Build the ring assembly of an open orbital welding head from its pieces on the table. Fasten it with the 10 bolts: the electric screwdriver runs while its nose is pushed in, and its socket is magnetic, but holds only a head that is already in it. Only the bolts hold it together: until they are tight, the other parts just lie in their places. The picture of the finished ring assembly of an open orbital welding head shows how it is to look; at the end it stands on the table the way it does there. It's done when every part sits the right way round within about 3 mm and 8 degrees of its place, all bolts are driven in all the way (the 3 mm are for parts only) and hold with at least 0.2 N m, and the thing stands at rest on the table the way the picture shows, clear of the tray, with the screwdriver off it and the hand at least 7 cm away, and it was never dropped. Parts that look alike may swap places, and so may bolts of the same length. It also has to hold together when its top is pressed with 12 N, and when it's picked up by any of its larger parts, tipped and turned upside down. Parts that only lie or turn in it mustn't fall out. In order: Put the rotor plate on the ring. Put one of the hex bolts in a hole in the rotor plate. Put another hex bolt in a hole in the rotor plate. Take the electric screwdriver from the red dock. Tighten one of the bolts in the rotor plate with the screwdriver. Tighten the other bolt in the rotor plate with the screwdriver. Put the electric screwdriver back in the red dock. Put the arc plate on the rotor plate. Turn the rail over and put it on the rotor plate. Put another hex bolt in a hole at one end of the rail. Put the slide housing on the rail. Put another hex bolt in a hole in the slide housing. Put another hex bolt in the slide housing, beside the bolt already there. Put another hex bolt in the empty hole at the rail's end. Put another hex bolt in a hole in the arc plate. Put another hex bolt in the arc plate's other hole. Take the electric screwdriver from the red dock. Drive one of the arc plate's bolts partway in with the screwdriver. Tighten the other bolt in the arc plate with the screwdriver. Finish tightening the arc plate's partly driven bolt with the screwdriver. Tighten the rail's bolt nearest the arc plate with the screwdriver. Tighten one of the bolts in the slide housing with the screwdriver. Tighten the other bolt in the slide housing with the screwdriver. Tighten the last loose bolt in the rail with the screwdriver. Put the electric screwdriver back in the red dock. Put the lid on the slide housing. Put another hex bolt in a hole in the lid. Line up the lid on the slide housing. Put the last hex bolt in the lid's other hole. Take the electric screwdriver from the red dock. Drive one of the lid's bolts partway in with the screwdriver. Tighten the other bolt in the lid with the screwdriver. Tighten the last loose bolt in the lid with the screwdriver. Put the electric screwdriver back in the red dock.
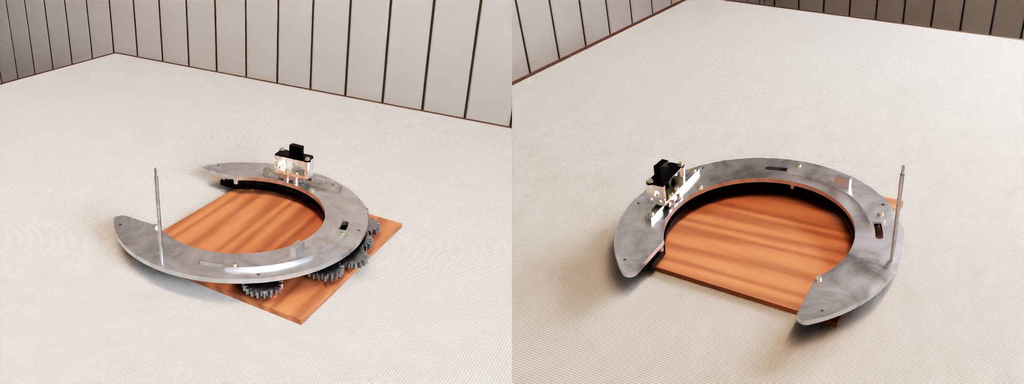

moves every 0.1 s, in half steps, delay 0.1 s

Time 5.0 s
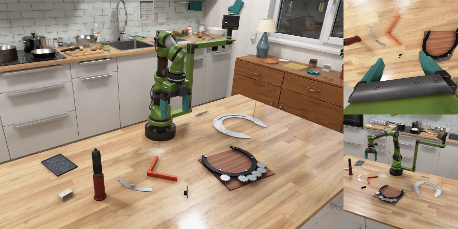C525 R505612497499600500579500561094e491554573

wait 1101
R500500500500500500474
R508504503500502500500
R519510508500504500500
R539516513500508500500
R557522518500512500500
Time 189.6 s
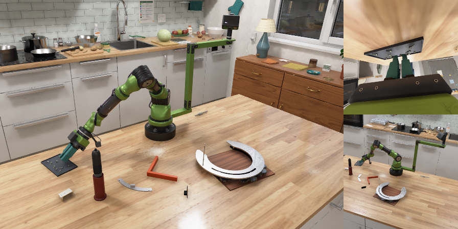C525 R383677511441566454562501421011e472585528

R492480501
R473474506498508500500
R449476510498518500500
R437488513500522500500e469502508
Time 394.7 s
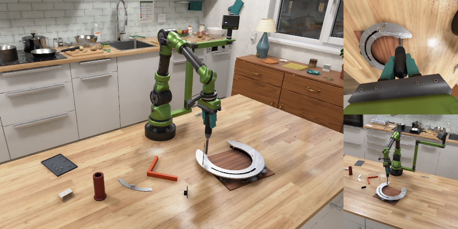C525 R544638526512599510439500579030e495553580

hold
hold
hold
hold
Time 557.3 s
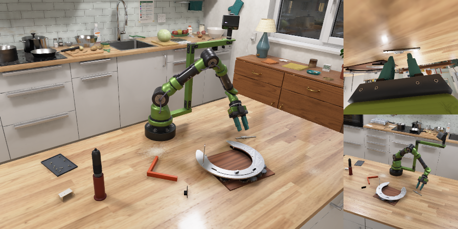C525 R601675587527572436592501540036e546578587

R502500494519456517500
R502500494519456517500
R504500494519456519500
R504500496516456521500
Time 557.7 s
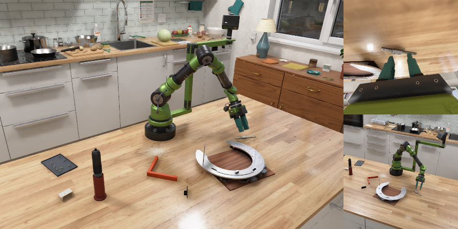C525 R602675586535585459572503569036e538572575

R504500496512456523500
R502500494510456523500
R502500494508454525500
R502502494506454527500e506528452
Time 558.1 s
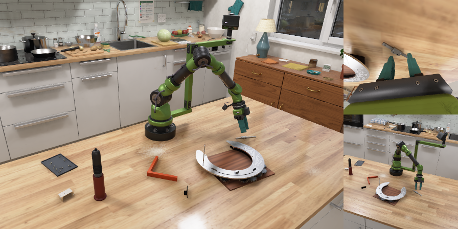C525 R603675585530593480545505589036e534572565

R502502494504456526500
R504502494502456524500
R504502496500458522500
R502502496498462520500
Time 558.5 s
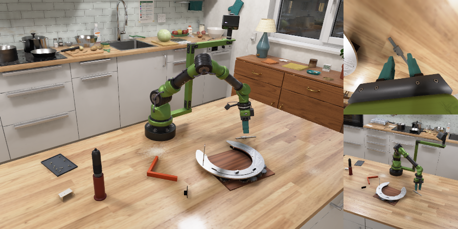C525 R604675584516598491511507599036e536578557

R502500498497468518500
R502502498495474514500
R502508498497480510500
R500510498498488506500
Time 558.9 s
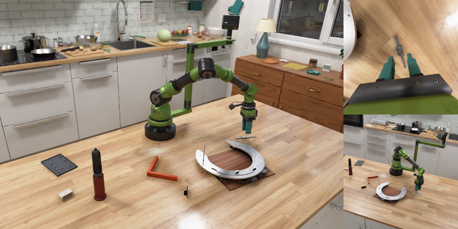C525 R604675583504600492485508599036e540582556

R500512500
R500508500500498502500
hold
hold
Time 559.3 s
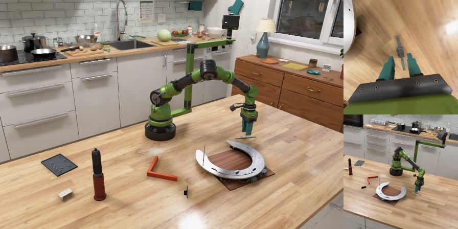C525 R604677583501600491479509597036e542584557

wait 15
R500502500
R500508500
R500514500498500498500
R500518500
